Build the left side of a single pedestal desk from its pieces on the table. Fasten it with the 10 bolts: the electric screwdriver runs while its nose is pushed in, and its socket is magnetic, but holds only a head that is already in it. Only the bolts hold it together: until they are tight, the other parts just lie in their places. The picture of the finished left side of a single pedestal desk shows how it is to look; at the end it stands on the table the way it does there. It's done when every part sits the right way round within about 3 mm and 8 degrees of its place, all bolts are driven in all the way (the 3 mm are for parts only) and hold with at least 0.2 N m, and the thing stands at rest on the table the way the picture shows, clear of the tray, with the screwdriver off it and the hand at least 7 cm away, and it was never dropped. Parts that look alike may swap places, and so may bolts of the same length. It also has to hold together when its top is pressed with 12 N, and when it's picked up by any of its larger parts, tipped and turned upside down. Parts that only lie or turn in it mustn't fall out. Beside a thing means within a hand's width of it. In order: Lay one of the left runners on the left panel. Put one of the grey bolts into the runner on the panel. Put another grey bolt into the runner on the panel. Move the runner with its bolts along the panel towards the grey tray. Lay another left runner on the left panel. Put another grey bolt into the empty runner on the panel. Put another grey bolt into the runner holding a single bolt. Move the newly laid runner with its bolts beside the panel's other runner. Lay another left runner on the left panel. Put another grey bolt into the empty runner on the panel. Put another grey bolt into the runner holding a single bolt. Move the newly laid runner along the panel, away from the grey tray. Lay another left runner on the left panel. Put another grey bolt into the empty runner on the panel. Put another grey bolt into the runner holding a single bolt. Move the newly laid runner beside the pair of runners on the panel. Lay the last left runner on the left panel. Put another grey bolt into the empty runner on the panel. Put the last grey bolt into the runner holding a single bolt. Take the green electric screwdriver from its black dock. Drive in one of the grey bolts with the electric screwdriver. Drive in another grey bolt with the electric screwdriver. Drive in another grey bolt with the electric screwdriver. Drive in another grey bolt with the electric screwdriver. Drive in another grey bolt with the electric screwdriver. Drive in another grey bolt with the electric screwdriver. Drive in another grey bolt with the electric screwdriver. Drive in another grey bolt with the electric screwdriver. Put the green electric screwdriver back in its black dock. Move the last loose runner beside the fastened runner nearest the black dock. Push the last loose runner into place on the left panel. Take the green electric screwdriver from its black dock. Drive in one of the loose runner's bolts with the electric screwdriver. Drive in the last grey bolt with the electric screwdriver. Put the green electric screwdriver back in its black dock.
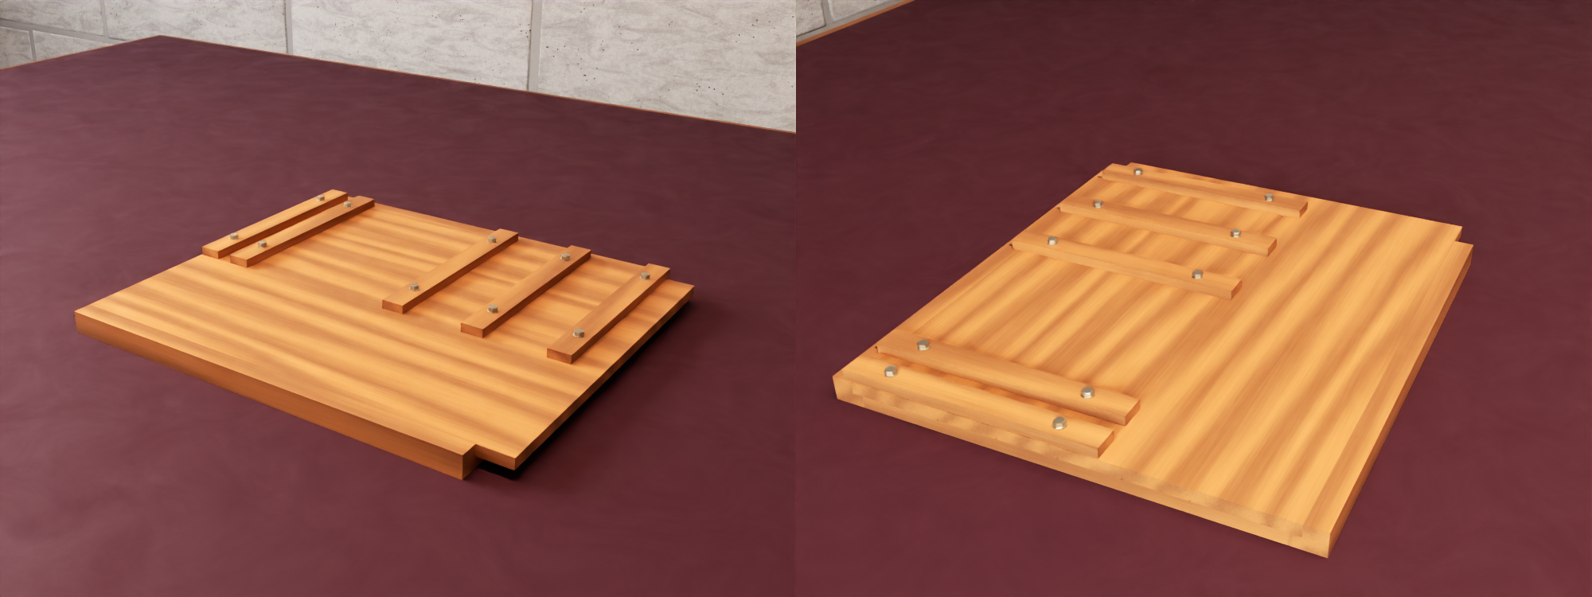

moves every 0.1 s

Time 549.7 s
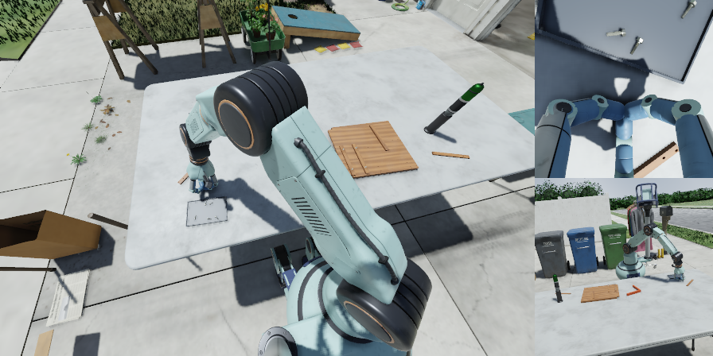C562 R433663321483595472401484503000t500493633i507504633m493504634e495547298 E486562

Rm506496495
Rt500505497i495497497
hold
R499501500
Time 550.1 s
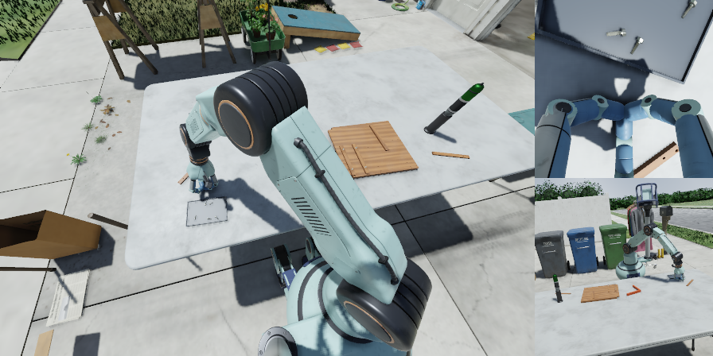C562 R433663321483595472401484503000t500493633i507504632m493504633e495547298 E486562

hold
hold
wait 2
Rm506496496
hold
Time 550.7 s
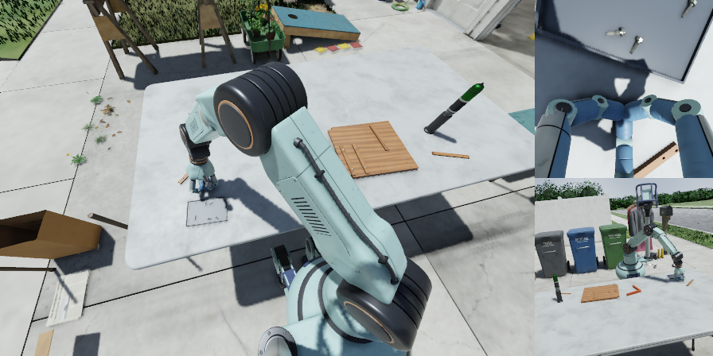C562 R433663321483595472401484503000t500493633i507504632m493504633e495547298 E486562

hold
hold
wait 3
Ri494496496m507495495
Rt500510492i487492489m514492488
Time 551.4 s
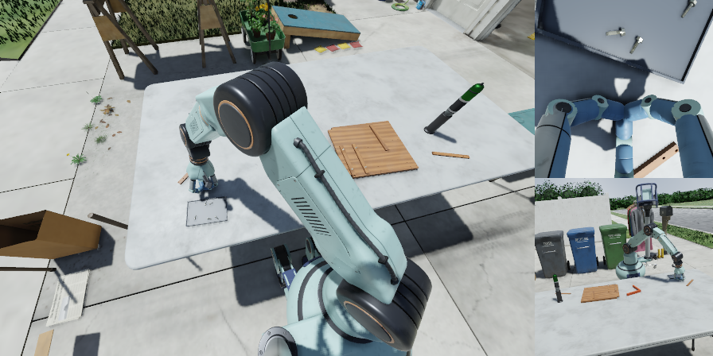C562 R433663321483595472401484503000t500493633i507504632m493504634e495547298 E486562

Rt500512491i485491487m516491486
Rt500505497i494496496m507496495
Rt500499500i501501500m499500500
R500501500t500497500i503502500m497502500
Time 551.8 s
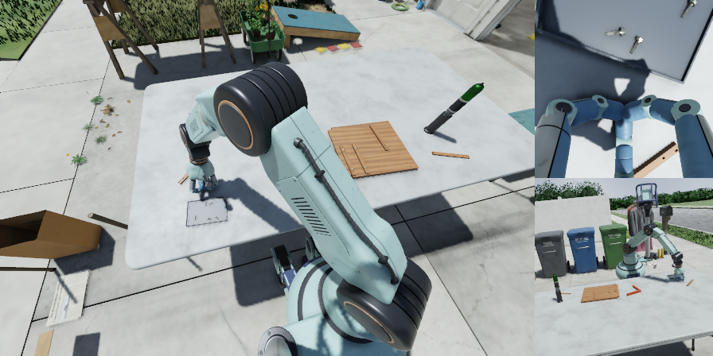C562 R433663321483595472401484503000t500493633i506504632m493504634e495547298 E486562

Rt500496500i504502500m496502500
Rm497502500
Rt500496500i502501500m496502500
Rt500496500
